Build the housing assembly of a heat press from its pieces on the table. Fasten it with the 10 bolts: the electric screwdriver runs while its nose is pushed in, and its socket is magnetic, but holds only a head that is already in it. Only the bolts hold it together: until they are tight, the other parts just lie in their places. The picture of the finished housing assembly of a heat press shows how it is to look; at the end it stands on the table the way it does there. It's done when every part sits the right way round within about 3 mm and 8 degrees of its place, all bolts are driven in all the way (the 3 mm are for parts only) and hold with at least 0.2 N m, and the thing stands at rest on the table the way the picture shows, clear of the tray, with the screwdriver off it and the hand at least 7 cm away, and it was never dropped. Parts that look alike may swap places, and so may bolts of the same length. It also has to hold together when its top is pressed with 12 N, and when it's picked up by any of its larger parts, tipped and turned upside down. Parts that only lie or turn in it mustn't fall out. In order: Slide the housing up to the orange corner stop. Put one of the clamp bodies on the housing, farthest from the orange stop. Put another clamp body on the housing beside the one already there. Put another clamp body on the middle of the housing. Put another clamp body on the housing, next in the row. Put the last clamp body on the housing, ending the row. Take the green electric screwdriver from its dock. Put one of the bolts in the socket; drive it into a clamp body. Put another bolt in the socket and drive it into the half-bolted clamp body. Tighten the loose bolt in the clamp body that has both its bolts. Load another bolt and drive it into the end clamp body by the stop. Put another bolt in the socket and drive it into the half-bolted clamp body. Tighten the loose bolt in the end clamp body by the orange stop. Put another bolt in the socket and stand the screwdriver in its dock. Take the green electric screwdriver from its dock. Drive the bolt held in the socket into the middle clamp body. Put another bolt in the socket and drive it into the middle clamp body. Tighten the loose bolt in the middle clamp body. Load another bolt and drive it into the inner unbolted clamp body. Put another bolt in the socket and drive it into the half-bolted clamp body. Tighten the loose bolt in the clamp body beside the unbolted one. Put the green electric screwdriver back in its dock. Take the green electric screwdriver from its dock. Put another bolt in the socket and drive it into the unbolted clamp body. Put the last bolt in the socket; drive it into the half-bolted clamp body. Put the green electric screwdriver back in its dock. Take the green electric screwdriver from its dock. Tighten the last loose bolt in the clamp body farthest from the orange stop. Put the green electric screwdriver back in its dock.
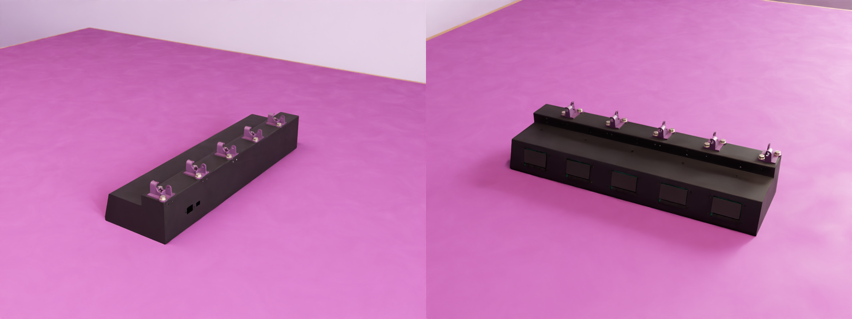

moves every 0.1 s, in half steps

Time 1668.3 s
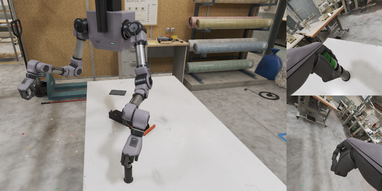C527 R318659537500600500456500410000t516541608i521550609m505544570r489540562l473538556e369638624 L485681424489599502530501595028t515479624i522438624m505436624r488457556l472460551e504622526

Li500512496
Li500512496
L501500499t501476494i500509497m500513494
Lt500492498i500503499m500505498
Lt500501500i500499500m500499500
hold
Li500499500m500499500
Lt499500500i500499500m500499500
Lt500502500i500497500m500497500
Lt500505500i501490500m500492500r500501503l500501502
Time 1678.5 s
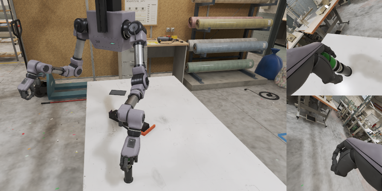C527 R319659537500600500456500410000t516541608i521550609m505544570r489540562l473538556e369638624 L487682425503600507528492596062t515492624i524415625m505415625r489460566l473463560e499621524

hold
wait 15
L500500503
L500500506t500499500i500501500
L500500506t500495500i500505500m500504500
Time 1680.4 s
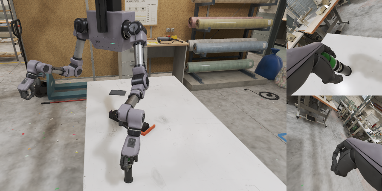C527 R319659537500600500456500410000t516541608i521550609m505544570r489540562l473538556e369638624 L487682425503600507528492596061t515491624i524415625m505415625r489460566l473463560e499621524

L500500503t500492500i499508500m500507500
Lt500490500i499510500m500510500
Lt500489500i499511500m500511500
Lt500490500i499511500m500511500
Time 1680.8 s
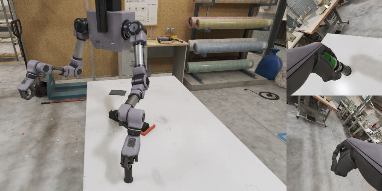C527 R319659537500600500456500410000t516541608i521550609m505544570r489540562l473538556e369638624 L487681425503600507528492596037t515480624i523428625m505427626r489460566l473463560e500622525

Lt500490500i499509500
Lt500502500i500501500m500501500
Lt501486497i499508498m500508497r500500498l500500499
Lt503470489i499516495m500515493r500500497l500500497
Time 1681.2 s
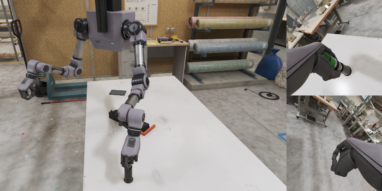C527 R318659537500600500456500410000t516541608i521550609m505544570r489540562l473538556e369638624 L487681425503600507528492596031t515476624i523430625m505430625r489460565l473463559e500622525

Lt504460483i498522493m500521491
Lr500500497
Lt504461483i498524492m500522491r500500497l500500498
Ll500500498
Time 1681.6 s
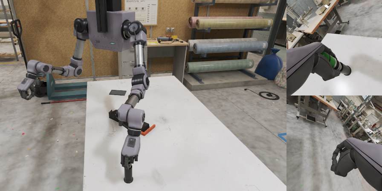C527 R319659537500600500456500410000t516541608i521550609m505544570r489540562l473538556e369638624 L487682426503600507528492596029t515474624i523430625m505431625r489460561l473462556e500622525

Lr500500497l500500498
Ll500500498
Lt505462483r500499497l500499498
Li498523493m500521491l500499498
Lt504463484r500499498l500499498
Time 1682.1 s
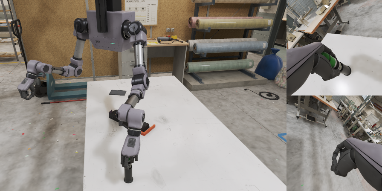C527 R319659537500600500456500410000t516541608i521550609m505544570r489540562l473538556e369638624 L487682426503600507528492596029t515474624i523430625m505431625r488459558l473462553e500622525

Lr500499498
Lt504464485i498522493m500520492l500499499
Lt504466486i498521493r500499499
Lt504467487i498520494m500519493l500499499
L501498499t504468488r500499500l500499499
L503494500m500518493
L503482500t503469488i498519494
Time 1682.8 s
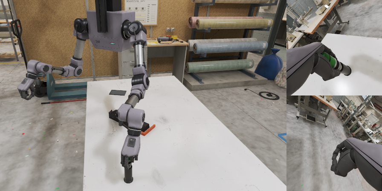C527 R318659537500600500456500410000t516541608i521550609m505544570r489540562l473538556e369638624 L487681426503600507528492596029t515474624i523430626m505431626r488457556l472460551e500622525

L500468500t503470489m500517493
L499450499t503471489i499518494
L496436499
L497430497t504470489
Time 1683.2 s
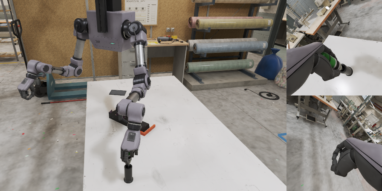C527 R318659537500600500456500410000t516541608i521550609m505544570r489540562l473538556e369638624 L487672426503600507528492596029t515475624i522431625m505431626r488457556l472460550e502622526

L499426499t504467487i498520494m500518492
L499430499t505462484i498522493m500521491
L500434497t505461483i498523492
L500446497t505462484
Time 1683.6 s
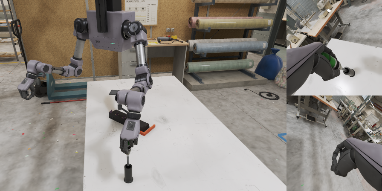C527 R319659537500600500456500410000t516541608i521550609m505544570r489540562l473538556e369638624 L486657426503600507528492596029t515474624i522431625m505431625r488457556l472460550e505620524

L500462497t505464485i498522493
L501480499i498521493m500520491
Lt505465486m500519492
L500496500t505466486i498520493
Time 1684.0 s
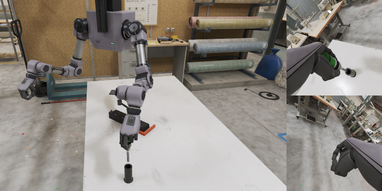C527 R318659537500600500456500410000t516541608i521550609m505544570r489540562l473538556e369638624 L486653425503600507528492596029t515475624i522431625m505431625r488457556l472460550e505619523

hold
Lt505466487m500518492
hold
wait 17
R503500500500496500500 L503498503
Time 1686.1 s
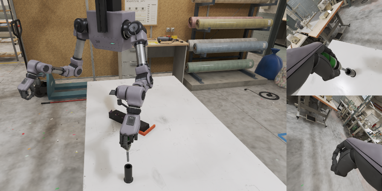C527 R319659537500600500456500410000t516541608i521550609m505544570r489540562l473538556e369638624 L486652426503600507528492596029t515475624i522431625m505431625r488457556l472460550e505619523

R507502501500492500500 L506498511
R514508502500484500500 L507498522500498500500
R521512503500476500500 L509500532
R526514504500470500500 L511500539500496500500
